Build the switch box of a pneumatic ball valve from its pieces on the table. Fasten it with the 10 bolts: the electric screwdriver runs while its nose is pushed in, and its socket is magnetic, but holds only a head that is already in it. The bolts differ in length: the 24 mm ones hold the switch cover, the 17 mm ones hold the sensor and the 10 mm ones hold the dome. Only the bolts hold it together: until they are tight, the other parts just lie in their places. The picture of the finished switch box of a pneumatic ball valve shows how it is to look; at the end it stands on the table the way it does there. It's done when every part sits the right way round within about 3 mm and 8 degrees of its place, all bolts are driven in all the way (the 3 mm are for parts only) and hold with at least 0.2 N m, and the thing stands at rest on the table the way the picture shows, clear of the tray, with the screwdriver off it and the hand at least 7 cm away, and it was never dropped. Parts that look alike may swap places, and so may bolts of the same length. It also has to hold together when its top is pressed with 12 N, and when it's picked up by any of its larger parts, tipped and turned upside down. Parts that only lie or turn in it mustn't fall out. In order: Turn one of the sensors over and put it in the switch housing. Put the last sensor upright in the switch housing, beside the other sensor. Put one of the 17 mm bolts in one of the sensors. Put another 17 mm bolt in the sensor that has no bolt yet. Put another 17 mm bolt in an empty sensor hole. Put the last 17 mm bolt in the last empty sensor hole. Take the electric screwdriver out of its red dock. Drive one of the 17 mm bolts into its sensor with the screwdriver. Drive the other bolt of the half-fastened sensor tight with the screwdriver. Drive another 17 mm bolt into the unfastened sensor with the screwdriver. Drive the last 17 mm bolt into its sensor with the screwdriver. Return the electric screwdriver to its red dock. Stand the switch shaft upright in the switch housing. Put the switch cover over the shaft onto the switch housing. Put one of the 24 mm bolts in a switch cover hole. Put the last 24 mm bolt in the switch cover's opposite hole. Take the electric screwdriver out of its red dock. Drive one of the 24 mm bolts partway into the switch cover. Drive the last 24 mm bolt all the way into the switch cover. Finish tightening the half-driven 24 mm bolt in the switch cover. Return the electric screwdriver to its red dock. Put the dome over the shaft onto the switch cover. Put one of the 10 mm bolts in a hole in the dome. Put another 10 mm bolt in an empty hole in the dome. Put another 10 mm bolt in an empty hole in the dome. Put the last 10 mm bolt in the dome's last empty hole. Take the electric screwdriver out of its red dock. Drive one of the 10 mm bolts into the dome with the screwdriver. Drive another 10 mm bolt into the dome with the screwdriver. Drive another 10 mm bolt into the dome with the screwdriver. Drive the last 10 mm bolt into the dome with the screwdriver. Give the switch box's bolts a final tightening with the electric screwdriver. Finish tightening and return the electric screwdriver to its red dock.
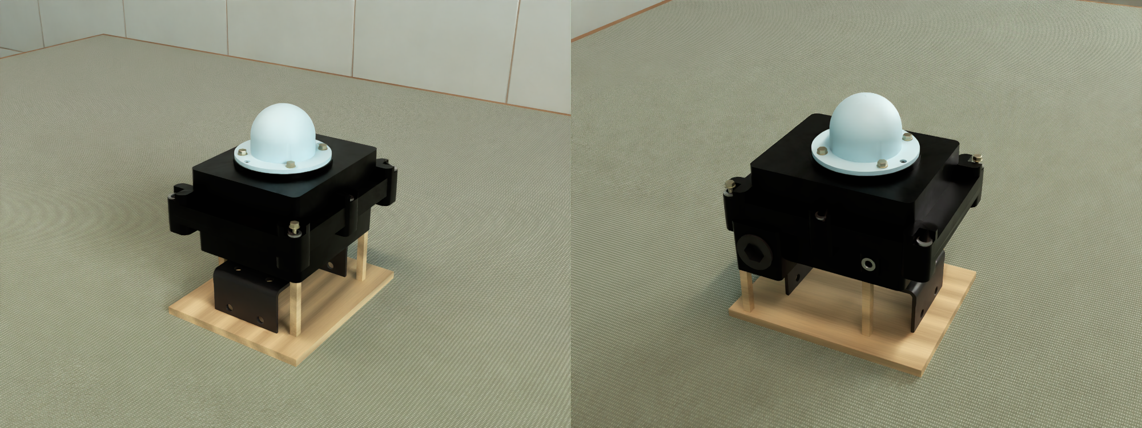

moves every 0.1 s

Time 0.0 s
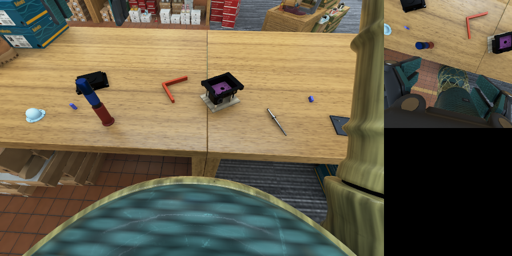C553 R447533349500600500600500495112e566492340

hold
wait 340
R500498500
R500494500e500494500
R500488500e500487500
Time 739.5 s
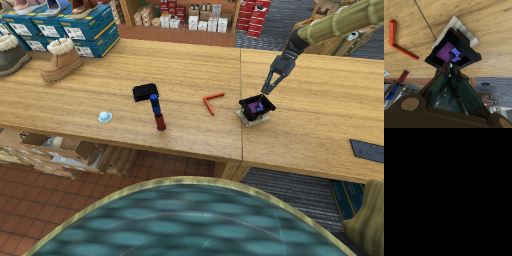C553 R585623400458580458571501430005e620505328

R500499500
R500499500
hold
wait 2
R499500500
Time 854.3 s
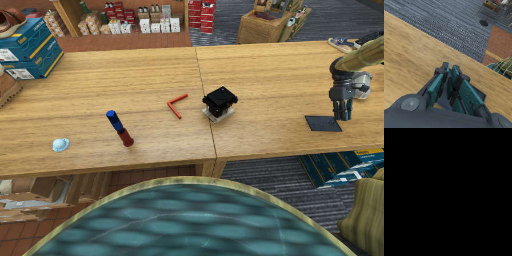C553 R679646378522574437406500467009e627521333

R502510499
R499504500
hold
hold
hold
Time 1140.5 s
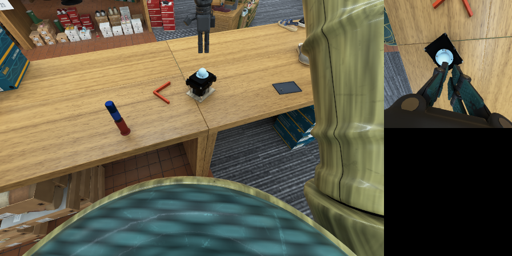C553 R514598448504600498505502600011e543494343

R542500511499504508500
R546501511500504509500e537503503
R550502510501504509500
R553503508501505509500e543504501
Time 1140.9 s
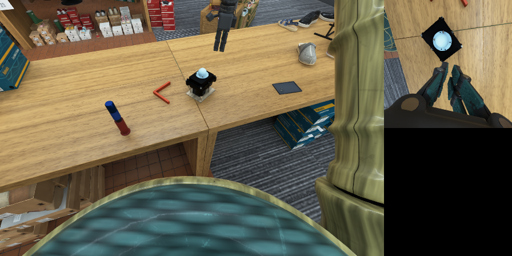C553 R535599453491600498511503599011e559496344

R556504507501505510500e544506500
R559505507501505510500e545508499
R560507505501505510500e546509498
R561509503502506510500e546509496
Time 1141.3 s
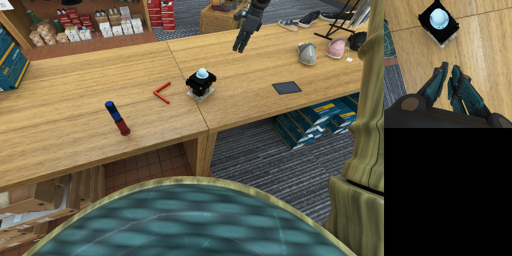C553 R560602455476597501518504598011e578499344

R561511501503506510500
R561511498503506509500e545512492
R560512497503506508500e540512491
R558513495503506508500e540512491
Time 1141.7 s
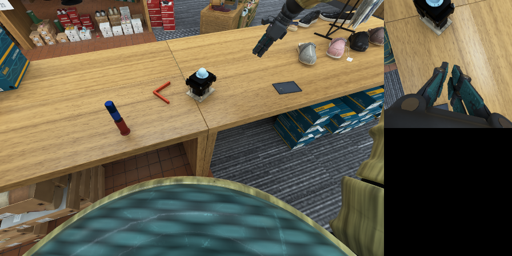C553 R587607455463593507526503596011e598504341

R556513494503506508500
R554514492503506507500e537513489
R551516491503506506500
R546514490503506505500e529512489
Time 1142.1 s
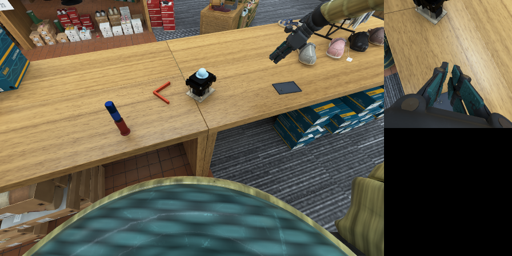C553 R610613451454588515535502594011e614511336

R542513490503505504500
R537511490503505504500e523509490
R532511491502504503500
R527509492502503502500
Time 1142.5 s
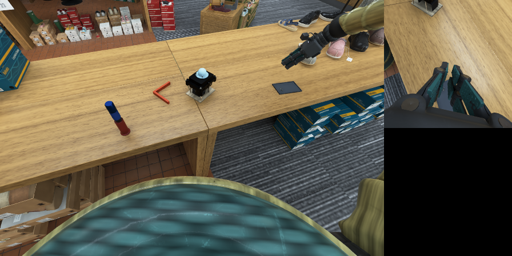C553 R625618448451584521541501591011e625515332

R521508493502503502500e514506493
R515505494
R509503496500501501500
R503501498
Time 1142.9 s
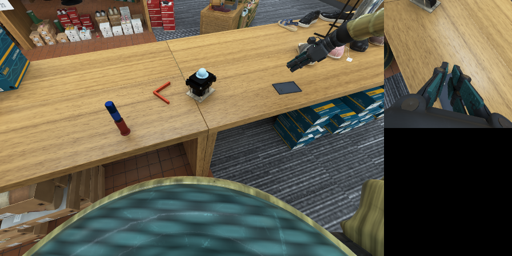C553 R632621445449583524543501590011e629517330

hold
hold
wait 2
R500503500
R500512500
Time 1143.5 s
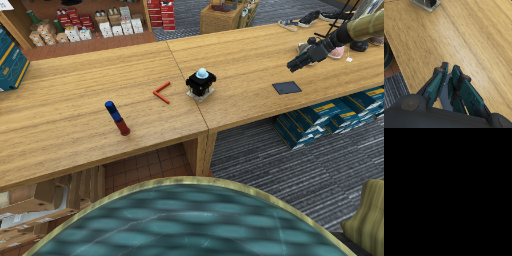C553 R632621445449583524543501590011e630518330

R500524499
R499536499
R499542499
R499544499e502524509
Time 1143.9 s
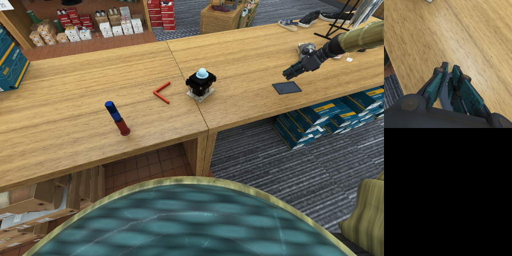C553 R632636445449583523543501590011e631526333

R499539499
R499528500
R499516500
R499506500
